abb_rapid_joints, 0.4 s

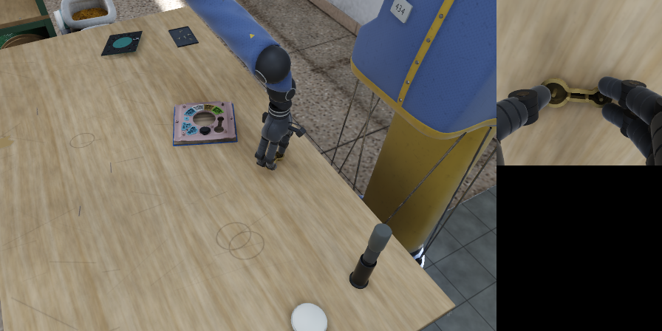R joints 86 33 -117 139 -73 -24 165, 420 -132 804, 0 0 -100, 89 47 0, 52, tips 0 -42 177, 15 29 178, -15 37 178. Torso joints 734. Base. Camera 876 565 1696, -31 -59 -75, -89 45 1
MoveAbsJ [86.2,32.8,-117.0,138.7,-72.6,-24.1,165.3], vmax, fine, tool0;
g_MoveTo 52.3;
Set_thumb [0.0,-42.0,176.6];
Set_index [15.2,29.1,178.2];
Set_middle [-15.2,36.6,178.0];
Set_torso [733.5];
Set_base [0.0,0.0,0.0];

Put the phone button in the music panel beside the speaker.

MoveAbsJ [89.0,35.4,-116.9,140.0,-72.5,-21.6,139.1], vmax, fine, tool0;
g_MoveTo 37.7;
Set_thumb [0.0,-38.0,176.6];
Set_index [15.2,25.0,177.2];
Set_middle [-15.2,34.6,177.8];
Set_torso [739.9];
Set_base [0.0,0.1,0.0];
